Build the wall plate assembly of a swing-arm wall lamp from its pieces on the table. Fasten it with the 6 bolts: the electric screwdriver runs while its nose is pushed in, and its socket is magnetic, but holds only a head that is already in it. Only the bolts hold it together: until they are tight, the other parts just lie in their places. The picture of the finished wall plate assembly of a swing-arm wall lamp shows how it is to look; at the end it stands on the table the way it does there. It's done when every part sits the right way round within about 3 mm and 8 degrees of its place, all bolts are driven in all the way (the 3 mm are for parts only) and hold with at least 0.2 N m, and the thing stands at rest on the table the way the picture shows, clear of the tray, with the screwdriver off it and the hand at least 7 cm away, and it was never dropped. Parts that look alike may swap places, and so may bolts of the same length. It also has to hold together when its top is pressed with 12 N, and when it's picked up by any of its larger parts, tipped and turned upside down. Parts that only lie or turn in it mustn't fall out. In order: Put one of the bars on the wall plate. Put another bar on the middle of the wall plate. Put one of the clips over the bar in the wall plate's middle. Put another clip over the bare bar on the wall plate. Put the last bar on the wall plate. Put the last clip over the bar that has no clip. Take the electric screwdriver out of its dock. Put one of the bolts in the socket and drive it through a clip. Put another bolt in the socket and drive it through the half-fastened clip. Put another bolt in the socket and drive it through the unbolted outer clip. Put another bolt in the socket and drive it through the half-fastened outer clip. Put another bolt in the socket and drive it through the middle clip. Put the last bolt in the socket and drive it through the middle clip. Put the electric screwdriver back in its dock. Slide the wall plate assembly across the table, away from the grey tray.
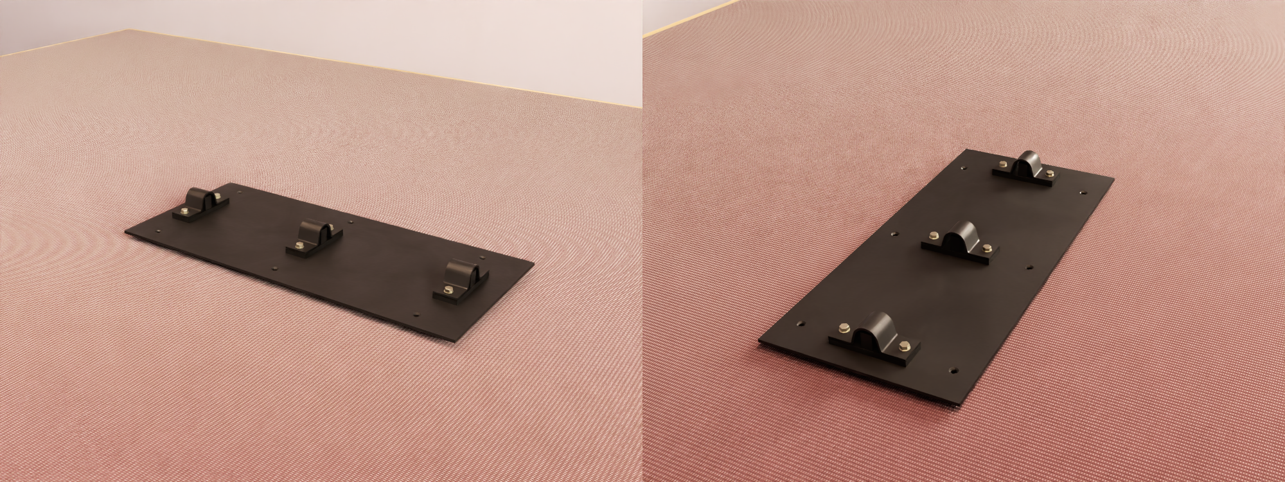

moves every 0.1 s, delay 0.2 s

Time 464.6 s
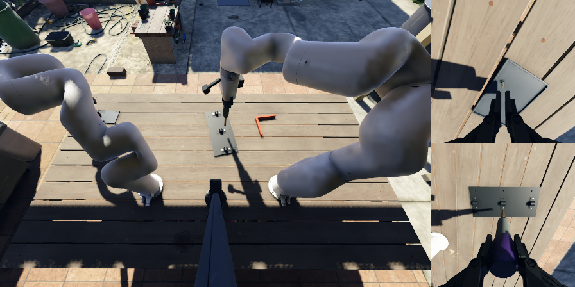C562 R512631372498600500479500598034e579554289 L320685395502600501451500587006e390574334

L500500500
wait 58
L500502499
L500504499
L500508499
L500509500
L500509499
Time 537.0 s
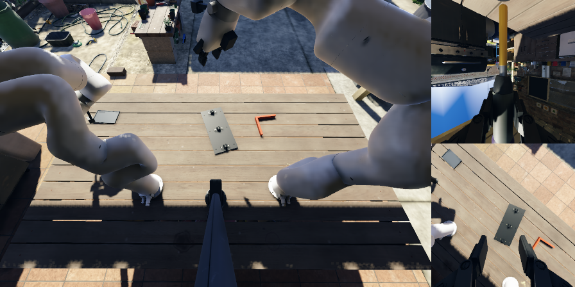C562 R494579375472592527575503566052e580554283 L326633343428527436567500425029e410555305

L500519500
L500524500
L501527500
L502529499
L502528500e488507516
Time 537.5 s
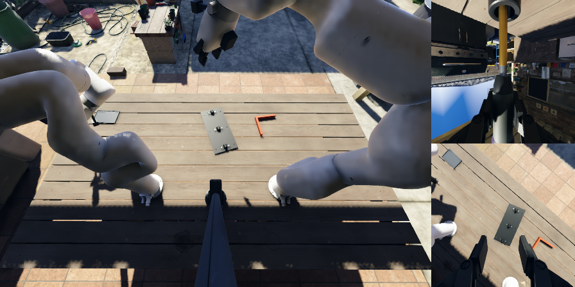C562 R494579375472592527575503566052e580554283 L326643343428527436567500425029e407557312

L501524500500500500500
L500519500
L500514501
L500512500
L500510501
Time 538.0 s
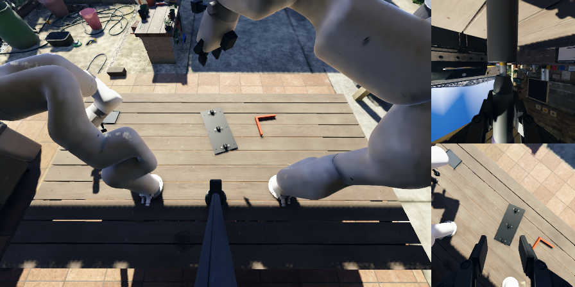C562 R494579375472592527575503566052e580554283 L327657342428526435567500426029e402561319

L500508500
L500505501
L500504500
L500502501
L501501501
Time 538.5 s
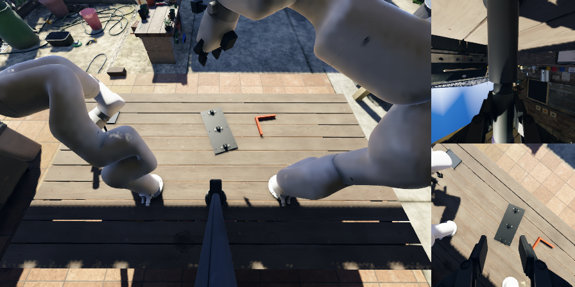C562 R494579375472592527575503566052e580554283 L326661343428526436567500426029e400563322

hold
hold
hold
hold
hold
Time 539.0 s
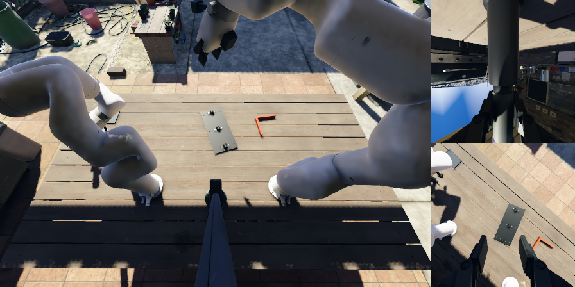C562 R494579375472592527575503566052e580554283 L326661342428526435567500426029e400563322

hold
hold
hold
L501501501
hold
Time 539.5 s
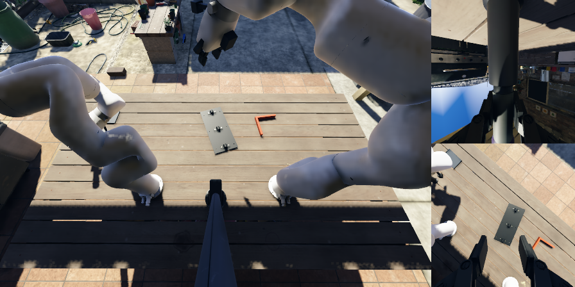C562 R494579375472592527575503566052e580554283 L326661342428526435567500426029e400563322

L500502501
hold
L501503501
hold
hold
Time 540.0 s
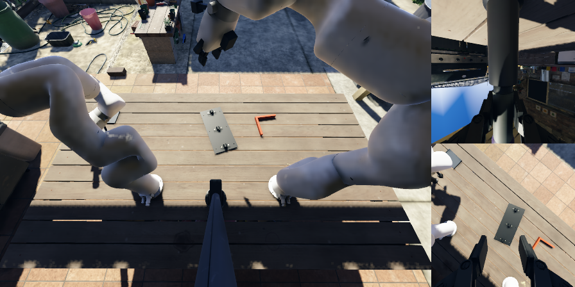C562 R494579375472592527575503566052e580554283 L326661342428526435567500426029e400563322

hold
hold
L501503501500500500527
hold
hold
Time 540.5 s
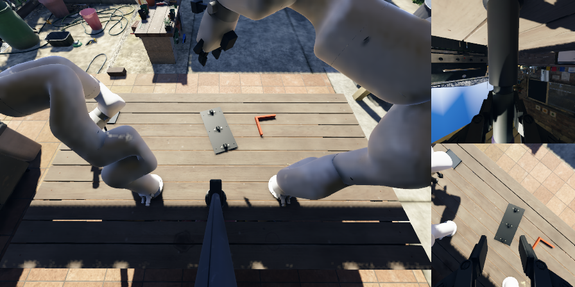C562 R494579375472592527575503566052e580554283 L326661343428526435567500426029e400563322

hold
hold
hold
hold
L500499500
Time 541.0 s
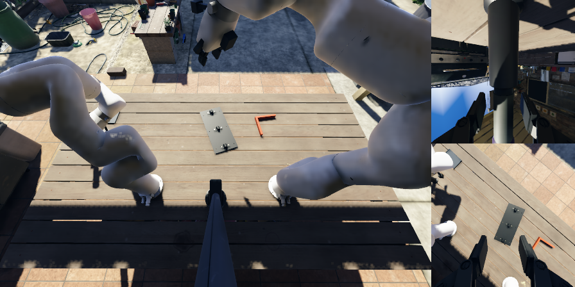C562 R494579375472592527575503566052e580554283 L327662343428526435567500426056e400563323

L501499501
L505498505
L510497509
L515494513
L520493515
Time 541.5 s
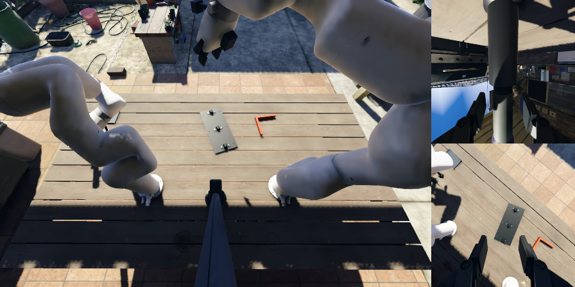C562 R494579375472592527575503566052e580554283 L329661345428526436567500425056e401563323

L522492520
L523492520
L520493517
L515495514
L508497508
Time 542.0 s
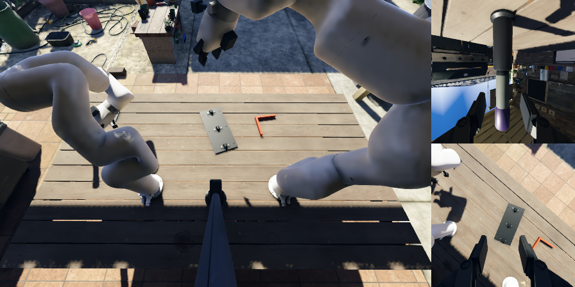C562 R494579375472592527575503566052e580554283 L340657354428526436567500425056e404563325

L505498505
hold
hold
hold
hold
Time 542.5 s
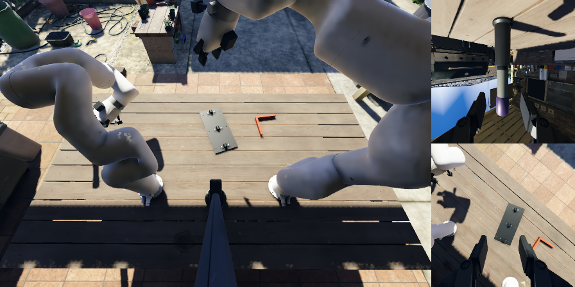C562 R494579375472592527575503566052e580554283 L343656357428526435567500426056e405564326

hold
hold
hold
hold
hold
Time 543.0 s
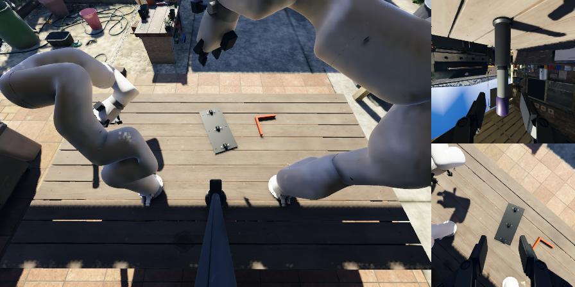C562 R494579375472592527575503566052e580554283 L343656357428526435567500426056e405564326

hold
hold
hold
hold
hold
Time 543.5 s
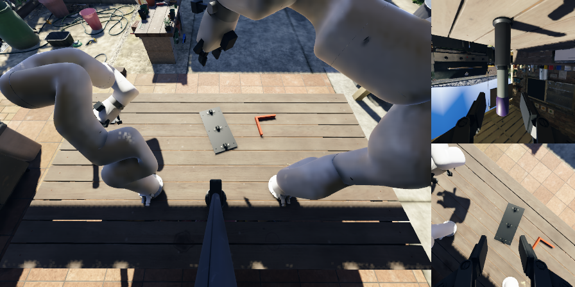C562 R494579375472592527575503566052e580554283 L343656357428526435567500426056e405564326

hold
hold
hold
hold
hold
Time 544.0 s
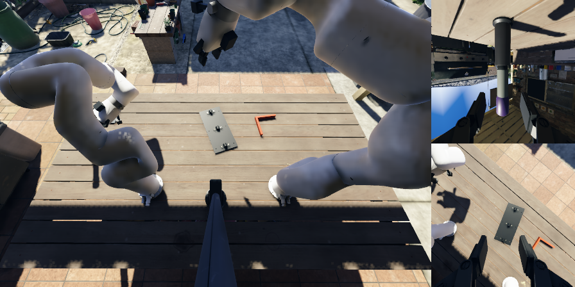C562 R494579375472592527575503566052e580554283 L343656357428526435567500426056e405564326

hold
hold
hold
hold
hold
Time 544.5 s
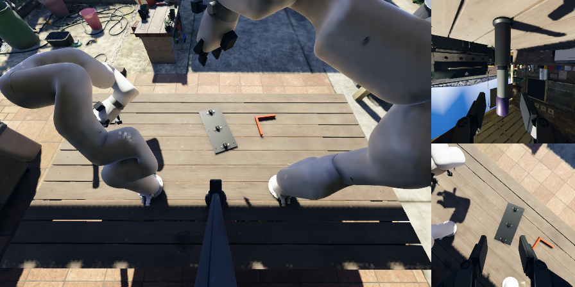C562 R494579375472592527575503566052e580554283 L343656357428526435567500426056e405564326

hold
hold
hold
hold
hold
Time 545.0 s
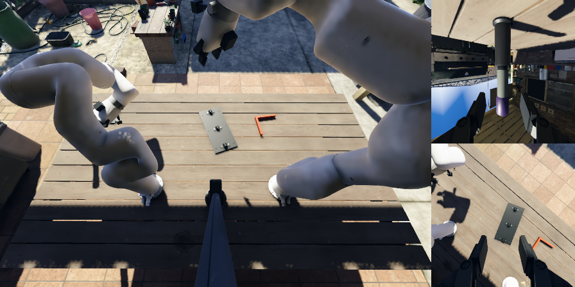C562 R494579375472592527575503566052e580554283 L343656357428526435567500426056e405564326

hold
hold
hold
hold
hold
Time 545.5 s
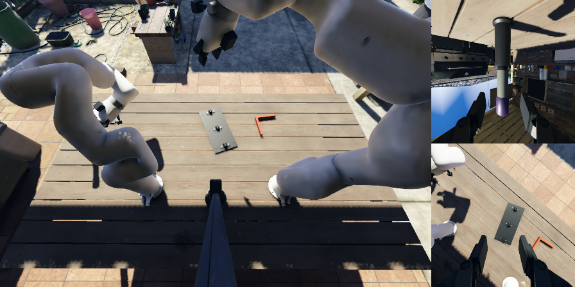C562 R494579375472592527575503566052e580554283 L343656357428526435567500426056e405564326

hold
hold
hold
hold
hold
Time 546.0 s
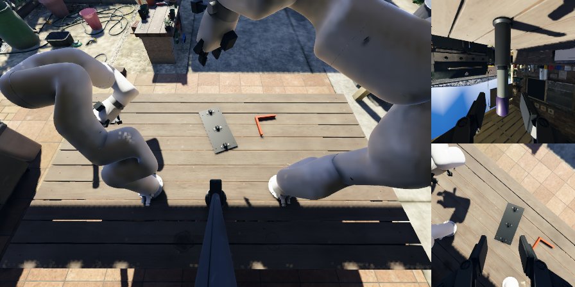C562 R494579375472592527575503566052e580554283 L343656357428526435567500426056e405564326

hold
hold
hold
hold
hold
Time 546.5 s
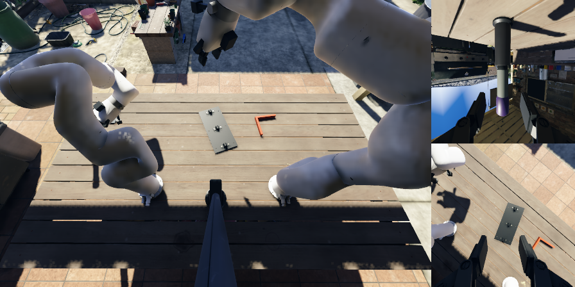C562 R494579375472592527575503566052e580554283 L343656357428526435567500426056e405564326

hold
hold
hold
hold
hold
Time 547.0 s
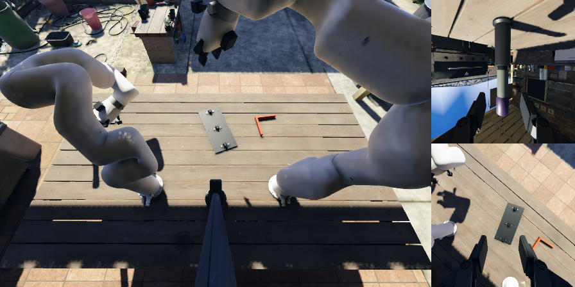C562 R494579375472592527575503566052e580554283 L343656357428526435567500426056e405564326

hold
R500501500500499500482
R500502500
R501507501500497499500
R502515501500494497500
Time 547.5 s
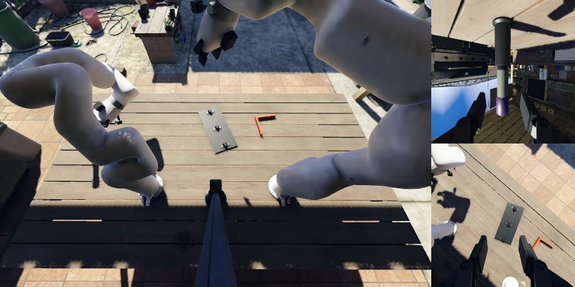C562 R494579375472592527575503567049e580554283 L343656357428526435567500426056e405564326

R503525502500492495500
R504535502501488493500
R506541502501485493500
R507544502500484493500
R507543502500484492500
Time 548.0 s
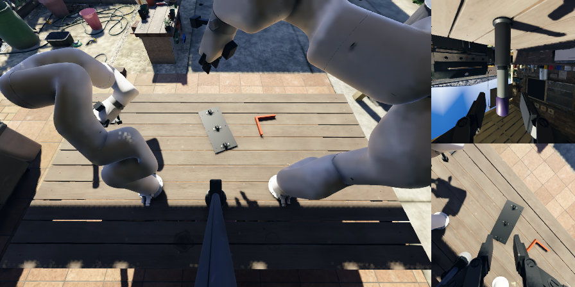C562 R496595376476595522560496580034e580554283 L343656357428526435567500426056e405564326

R506546502500483492500
R506547503499483493500
R507548504499483493500
R507548503499483493500
R508547502499483494500
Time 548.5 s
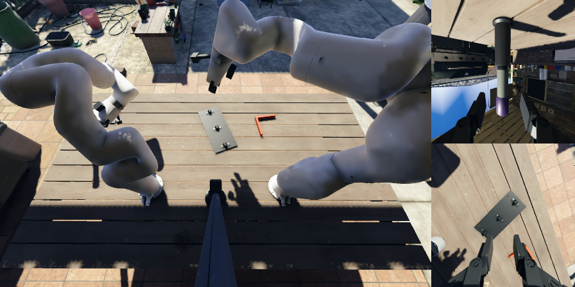C562 R499617377483597515534491594034e579554287 L343656357428526435567500426056e405564326

R508546501499483494500
R506544501498483494500
R505545500498482494500
R507545501498483495500
R506545501497483495500
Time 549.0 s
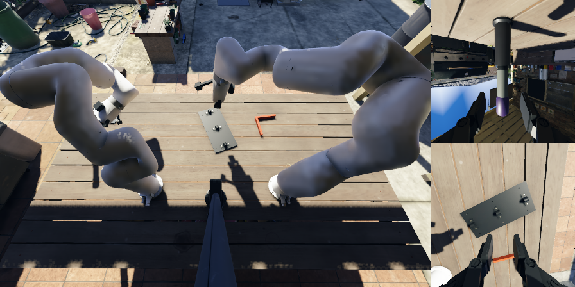C562 R502642378491599508500492600034e575554296 L343656357428526435567500426056e405564326

R506543503497484496500
R505543503498485496500
R505540502498488497500
R503536500499491498500
R502531501500495499500
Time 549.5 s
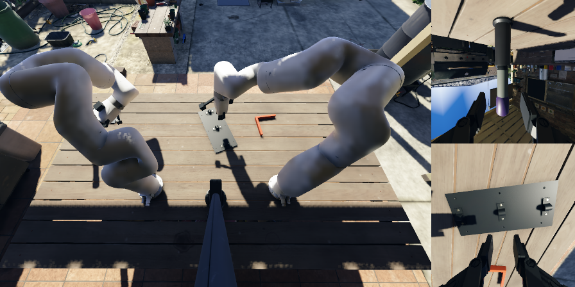C562 R506669379499600500468500595034e569557309 L343656357428526435567500426056e405564326

R501526500
R501519501
R501512500
R500506500
R500503500
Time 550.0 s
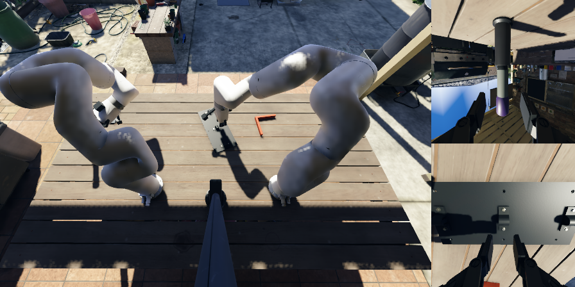C562 R507681379500600500463500593034e565560316 L343656357428526435567500426056e405564326

hold
hold
hold
hold
hold
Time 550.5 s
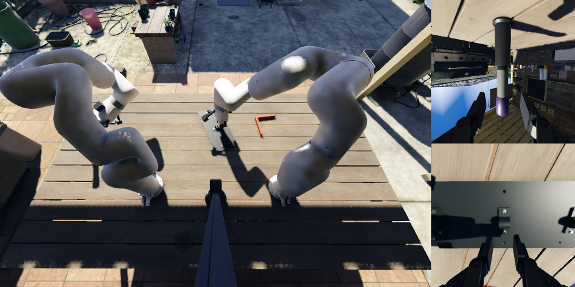C562 R507682379500600500464500593034e565561316 L343656357428526435567500426056e405564326

hold
hold
hold
hold
hold
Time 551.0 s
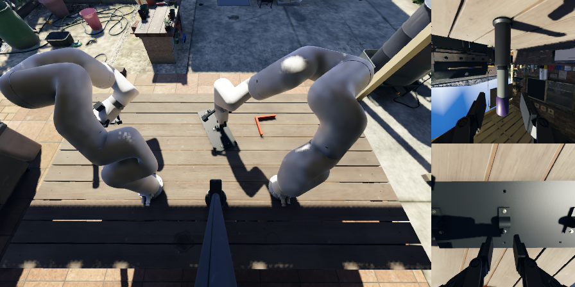C562 R507682379500600500464500593034e565561316 L343656357428526435567500426056e405564326

hold
hold
hold
hold
hold
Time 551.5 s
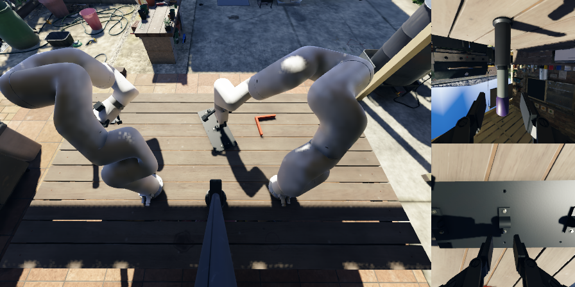C562 R507682379500600500464500593034e565561316 L343656357428526435567500426056e405564326

hold
hold
hold
hold
hold
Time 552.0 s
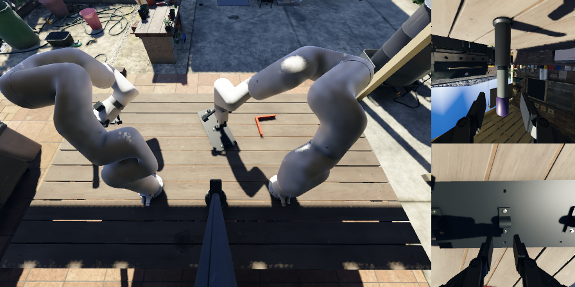C562 R507682379500600500464500593034e565561316 L343656357428526435567500426056e405564326

hold
hold
hold
hold
hold
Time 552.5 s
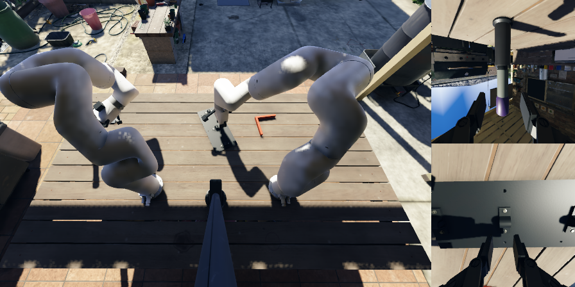C562 R507682379500600500464500593034e565561316 L343656357428526435567500426056e405564326

hold
hold
hold
hold
hold
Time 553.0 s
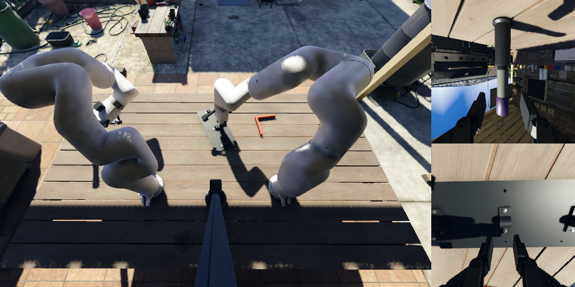C562 R507682379500600500464500593034e565561316 L343656357428526435567500426056e405564326

hold
hold
hold
hold
hold
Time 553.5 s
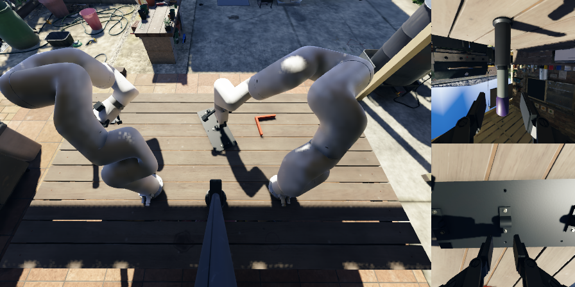C562 R507682379500600500464500593034e565561316 L343656357428526435567500426056e405564326

hold
hold
hold
hold
hold
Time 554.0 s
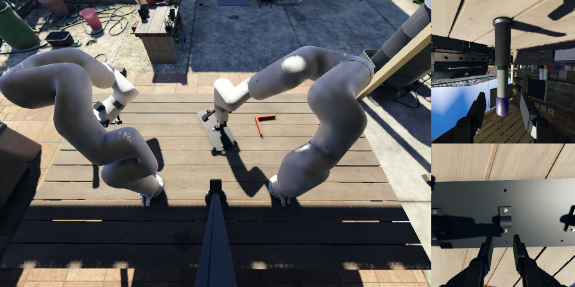C562 R507682379500600500464500593034e565561316 L343656357428526435567500426056e405564326

hold
hold
hold
hold
hold
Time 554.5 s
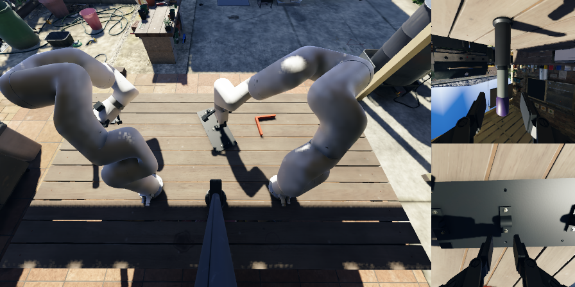C562 R507682379500600500464500593034e565561316 L343656357428526435567500426056e405564326

hold
hold
hold
hold
hold
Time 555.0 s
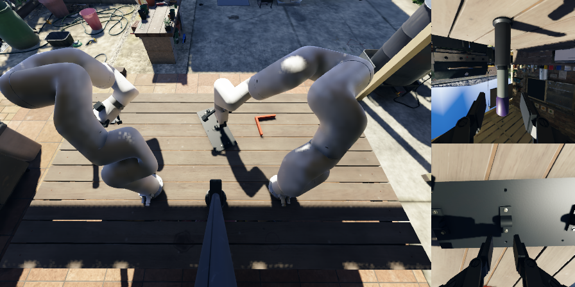C562 R507682379500600500464500593034e565561316 L343656357428526435567500426056e405564326

hold
R500500500500500500476
R500500498
R500500495
R499500488500499500500
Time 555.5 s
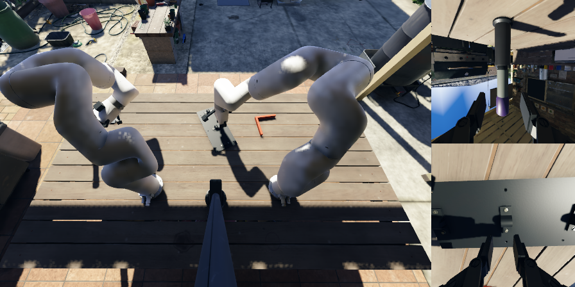C562 R507682379500600500464500593030e565560316 L343656357428526435567500426056e405564326

R499499481500498500500
R499500476500497500500
R498501476
R498504479499498500500
R499506485
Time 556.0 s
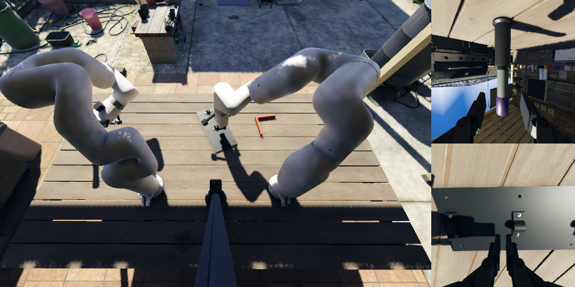C562 R506682370500600500461500592009e567558311 L343656357428526435567500426056e405564326

R500510491500499500500
R499513495
R501512499
R500509501
R500505501
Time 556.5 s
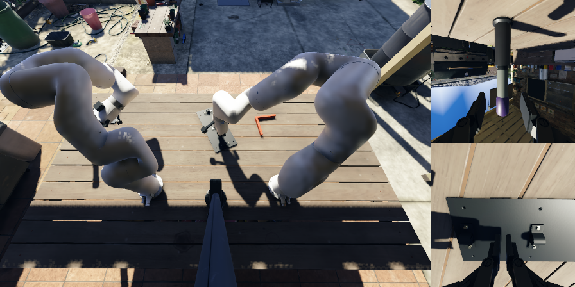C562 R506687364500600500459500591009e565559312 L343656357428526435567500426056e405564326

R500503500
R500502501
R500502500
R500501500
R500502500
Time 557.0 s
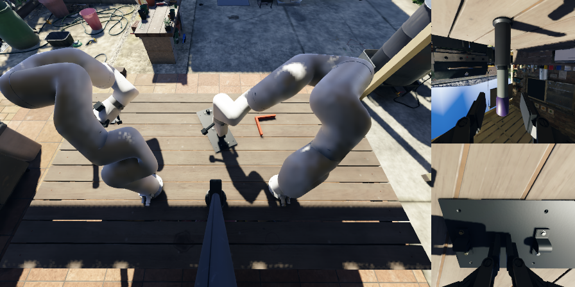C562 R506690364500600500459500591009e564560313 L343656357428526435567500426056e405564326

R501503500
R501504499
R502505499
R502507498
R502508498
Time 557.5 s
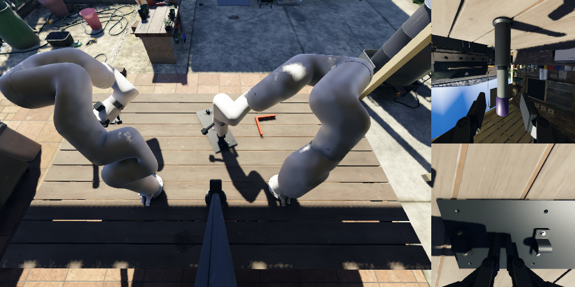C562 R505690365500600500459500591009e564560313 L343656357428526435567500426056e405564326

R503509498
hold
hold
hold
hold
